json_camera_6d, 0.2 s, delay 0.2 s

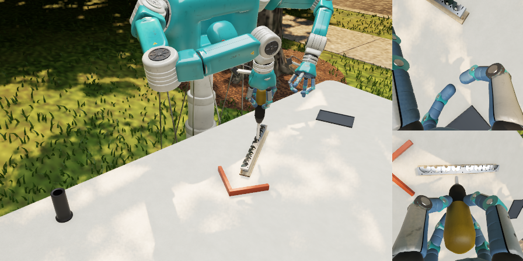R 205 -91 1076, 8 71 70, 91 -34 24, 26, tips 0 -19 123, 21 0 122, 0 20 123, -19 0 123. L 417 -151 1379, -31 95 4, -83 -30 47, 13, tips 0 13 111, 96 0 109, 0 -13 111, -96 0 109. Base. Camera 734, 0 -85 -53
{"right": {"position": [0.205, -0.091, 1.076], "rotation": [-0.407, -0.620, 0.671, 0.910, -0.342, 0.236], "gripper": 0.026, "thumb": [0.000, -0.019, 0.123], "index": [0.021, 0.000, 0.122], "middle": [0.000, 0.020, 0.123], "ring": [-0.019, 0.000, 0.123]}, "left": {"position": [0.417, -0.151, 1.379], "rotation": [-0.461, -0.112, -0.880, -0.830, -0.297, 0.472], "gripper": 0.013, "thumb": [0.000, 0.013, 0.111], "index": [0.096, 0.000, 0.109], "middle": [0.000, -0.013, 0.111], "ring": [-0.096, 0.000, 0.109]}, "base": [0.000, 0.000, 0.000]}

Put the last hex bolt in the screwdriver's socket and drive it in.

{"right": {"position": [0.200, -0.067, 1.040], "rotation": [-0.532, -0.570, 0.627, 0.844, -0.292, 0.450], "gripper": 0.011, "thumb": [0.000, 0.005, 0.109], "index": [-0.012, -0.007, 0.100], "middle": [0.001, -0.012, 0.102], "ring": [0.013, -0.007, 0.102]}, "left": {"position": [0.442, -0.162, 1.401], "rotation": [-0.522, 0.117, -0.845, -0.830, -0.297, 0.471], "gripper": 0.014, "thumb": [0.000, 0.014, 0.112], "index": [0.097, 0.000, 0.107], "middle": [0.000, -0.014, 0.111], "ring": [-0.096, 0.000, 0.108]}, "base": [0.000, 0.000, 0.000]}
